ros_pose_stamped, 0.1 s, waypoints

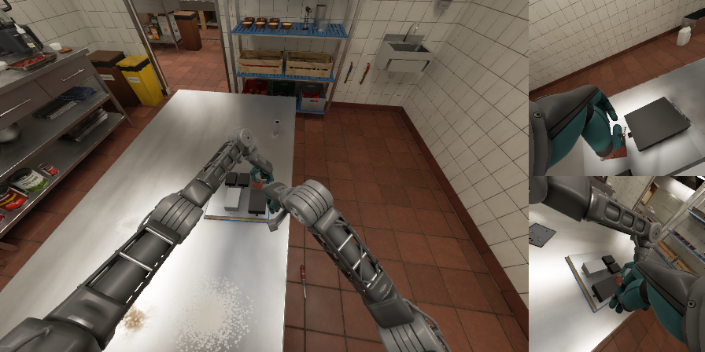R 487 83 971, -2 1 -100, 70 71 0, 0, tips 14 65 113, 20 39 120, 5 37 118, -10 43 55. L 656 186 844, -23 9 -97, -27 95 15, 2, tips 18 -35 107, 18 -60 108, 6 -43 74, -10 -40 66. Base. Head 19 52. Camera 231 24 1486, 58 20 -79, 32 -95 0
right_pose: {position: {x: 0.4867, y: 0.0835, z: 0.9714}, orientation: {x: -0.379, y: -0.926, z: -0.003, w: 0.011}}
right_gripper: {position: 0.0000}
right_thumb: {thumb_x: 0.0143, thumb_y: 0.0648, thumb_z: 0.1128}
right_index: {index_x: 0.0200, index_y: 0.0391, index_z: 0.1202}
right_middle: {middle_x: 0.0051, middle_y: 0.0374, middle_z: 0.1181}
right_ring: {ring_x: -0.0104, ring_y: 0.0431, ring_z: 0.0554}
left_pose: {position: {x: 0.6560, y: 0.1857, z: 0.8444}, orientation: {x: 0.144, y: -0.982, z: -0.061, w: 0.110}}
left_gripper: {position: 0.0016}
left_thumb: {thumb_x: 0.0177, thumb_y: -0.0349, thumb_z: 0.1066}
left_index: {index_x: 0.0183, index_y: -0.0598, index_z: 0.1083}
left_middle: {middle_x: 0.0058, middle_y: -0.0432, middle_z: 0.0740}
left_ring: {ring_x: -0.0098, ring_y: -0.0400, ring_z: 0.0662}
base: {forward: 0.0000, left: 0.0000, turn_left: 0.000}
head: {pan: 0.329, tilt: 0.915}

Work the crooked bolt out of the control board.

right_pose: {position: {x: 0.4867, y: 0.0835, z: 0.9715}, orientation: {x: -0.382, y: -0.924, z: -0.001, w: 0.016}}
right_thumb: {thumb_x: 0.0173, thumb_y: 0.0649, thumb_z: 0.1129}
right_index: {index_x: 0.0194, index_y: 0.0363, index_z: 0.1190}
right_middle: {middle_x: 0.0051, middle_y: 0.0376, middle_z: 0.1183}
right_ring: {ring_x: -0.0106, ring_y: 0.0422, ring_z: 0.0558}
left_pose: {position: {x: 0.6536, y: 0.1964, z: 0.8446}, orientation: {x: 0.147, y: -0.981, z: -0.060, w: 0.109}}
left_gripper: {position: 0.0010}
left_thumb: {thumb_x: 0.0177, thumb_y: -0.0350, thumb_z: 0.1066}
left_index: {index_x: 0.0181, index_y: -0.0599, index_z: 0.1082}
left_middle: {middle_x: 0.0062, middle_y: -0.0430, middle_z: 0.0738}
left_ring: {ring_x: -0.0098, ring_y: -0.0399, ring_z: 0.0660}
base: {forward: 0.0000, left: -0.0001, turn_left: -0.011}
head: {pan: 0.322, tilt: 0.917}
